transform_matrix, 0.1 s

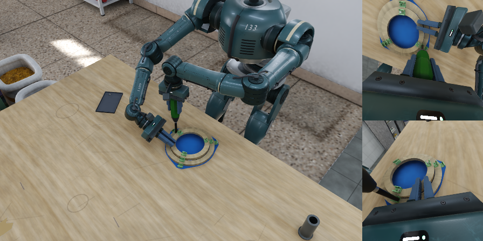R 513 3 799, -24 85 -46, 96 27 0, 8. L 448 -38 921, 1 0 -100, 26 -96 0, 34. Base. Camera 1043 619 1759, -48 -51 -72, -70 71 -3
right matrix: -0.123 0.964 -0.236 0.513 0.446 0.266 0.855 0.003 0.887 0.000 -0.462 0.799; gripper: 0.008
left matrix: 0.965 0.263 0.012 0.448 0.263 -0.965 0.001 -0.038 0.011 0.002 -1.000 0.921; gripper: 0.034
base: 0.000 0.000 0.000

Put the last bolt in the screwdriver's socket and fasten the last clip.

right matrix: -0.123 0.964 -0.237 0.513 0.451 0.267 0.852 0.003 0.884 -0.002 -0.467 0.796; gripper: 0.009
left matrix: 0.965 0.262 0.004 0.448 0.262 -0.965 -0.002 -0.037 0.003 0.003 -1.000 0.914; gripper: 0.000
